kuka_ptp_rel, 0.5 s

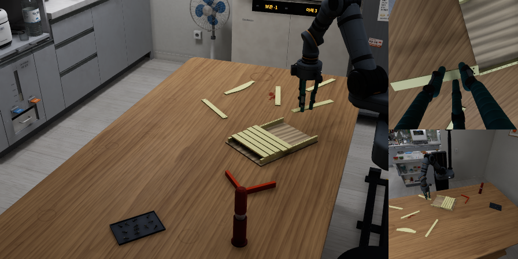R joints 13 33 30 116 -10 39 -46, 445 -273 81, 0 0 -100, 18 98 0, 35. Torso joints 703. Base. Camera 183 1482 945, 35 -80 -49, -92 -39 -2

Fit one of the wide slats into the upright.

PTP_REL {A1 -1.09, A2 -3.11, A3 -2.93, A4 6.23, A5 0.61, A6 -4.06, A7 -14.44}
GRIP(30.6)
